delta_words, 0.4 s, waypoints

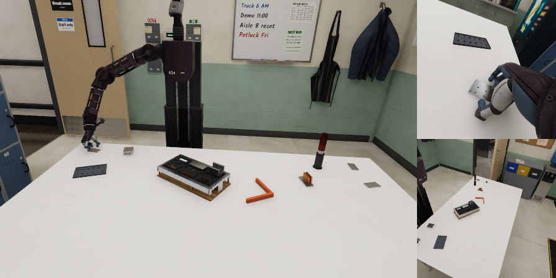R -642 662 1307, 38 92 -12, -27 -1 -96, 29, tips 13 10 91, 13 68 91, 6 37 62, -9 33 56, -18 33 50. Base. Camera 671, 1 41 91, 100 -2 0

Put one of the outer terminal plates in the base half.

R down 13 near 2 tipaway 0 open 1t500500500i500500500m500500500r500500500l500500499 B500500500
